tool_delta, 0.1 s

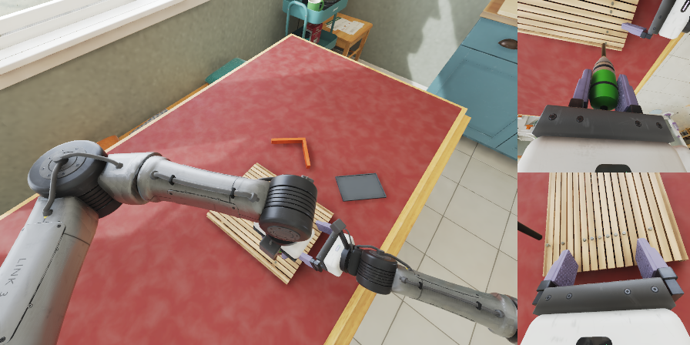R 149 633 175, -66 53 53, 63 0 78, 94. L 43 466 126, 0 100 0, 77 0 -63, 37. Base. Head 0 58. Camera 681, 0 84 54, 100 0 0

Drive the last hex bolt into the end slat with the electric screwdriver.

R499500500500500500500 L500500499500500500490 B500500500 E499500
